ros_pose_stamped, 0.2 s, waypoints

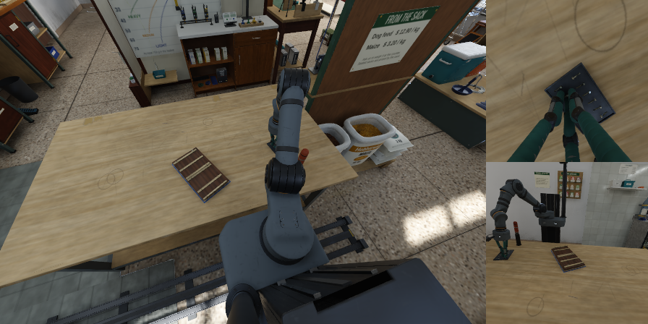R 576 -226 19, 3 -7 -100, 33 -94 8, 12. Base. Camera 8 148 787, 54 -16 -83, -29 -96 0
pose: {position: {x: 0.5765, y: -0.2265, z: 0.0185}, orientation: {x: 0.985, y: 0.166, z: 0.008, w: 0.038}}
gripper: {position: 0.0116}
base: {forward: 0.0000, left: 0.0000, turn_left: 0.000}

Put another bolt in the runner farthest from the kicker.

pose: {position: {x: 0.5763, y: -0.2263, z: 0.0146}, orientation: {x: 0.985, y: 0.166, z: 0.008, w: 0.038}}
